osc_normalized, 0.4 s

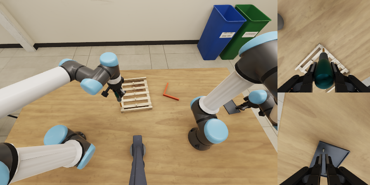R 263 -767 45, 18 11 -98, -50 87 0, 8. L 307 116 212, -1 1 -100, 64 77 0, 37. Camera -91 -2 850, 53 -2 -85, -3 -100 0

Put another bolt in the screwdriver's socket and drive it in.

[0.001, -0.005, -0.043, 0.001, 0.000, -0.114, 0.79, -0.001, 0.002, -0.012, 0.000, 0.000, 0.000, 0.36]
